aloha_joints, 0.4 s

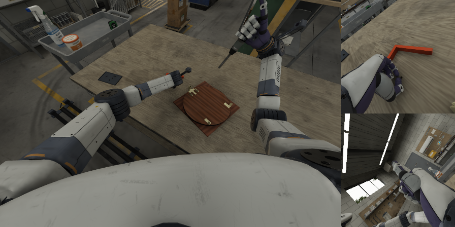R joints 38 32 8 68 143 -90 23, 529 -333 424, -53 76 38, 84 42 33, 0, tips 68 94 80, 22 37 67, 6 32 59, -11 29 57, -27 36 68. L joints 64 -7 -88 48 26 -66 101, 675 -92 1, 11 -19 -98, -90 -44 -2, 0, tips 17 -37 107, 19 -56 108, 6 -43 74, -10 -40 66, -22 -39 60. Torso joints 673. Base. Camera 116 -9 607, 49 -6 -87, -13 -99 0
[1.112, -0.121, -1.531, 0.846, 0.455, -1.145, 1.766, 0.00, 0.017, -0.037, 0.107, 0.019, -0.056, 0.108, 0.006, -0.043, 0.074, -0.010, -0.040, 0.066, -0.022, -0.039, 0.060, 0.666, 0.563, 0.144, 1.189, 2.503, -1.579, 0.409, 0.00, 0.068, 0.094, 0.080, 0.022, 0.037, 0.067, 0.006, 0.032, 0.059, -0.011, 0.029, 0.057, -0.027, 0.036, 0.068, 0.673, 0.000, 0.000, 0.000]

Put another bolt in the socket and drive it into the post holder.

[1.101, -0.131, -1.532, 0.820, 0.447, -1.127, 1.765, 0.00, 0.017, -0.037, 0.107, 0.019, -0.057, 0.108, 0.006, -0.043, 0.074, -0.010, -0.040, 0.065, -0.021, -0.039, 0.059, 0.669, 0.563, 0.142, 1.186, 2.502, -1.581, 0.407, 0.00, 0.064, 0.096, 0.080, 0.022, 0.037, 0.063, 0.005, 0.036, 0.056, -0.012, 0.031, 0.053, -0.027, 0.037, 0.065, 0.673, 0.000, 0.000, 0.000]
